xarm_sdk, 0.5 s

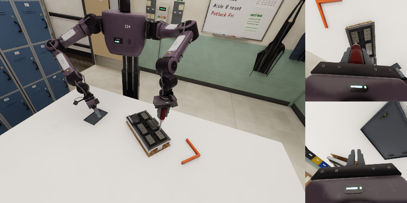R 477 -95 68, 30 50 -81, -78 -36 -51, 7. L 571 321 233, 0 0 -100, 34 -94 0, 33. Base. Camera 1137 272 753, -79 -2 -61, -9 99 9
right.set_servo_cartesian([476.7, -95.1, 68.4, -147.6, 16.7, -55.2])
right.set_gripper_position(57)
left.set_servo_cartesian([571.1, 321.4, 233.2, 179.8, -0.1, 20.0])
left.set_gripper_position(255)
base.move(0.0, 0.0, 0.0)

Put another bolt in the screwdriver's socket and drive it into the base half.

right.set_servo_cartesian([479.1, -129.3, 56.4, -172.3, 19.4, -98.6])
right.set_gripper_position(67)
left.set_servo_cartesian([582.6, 358.9, 211.4, 179.9, -0.3, 14.4])
left.set_gripper_position(181)
base.move(-0.1, -0.2, 0.0)
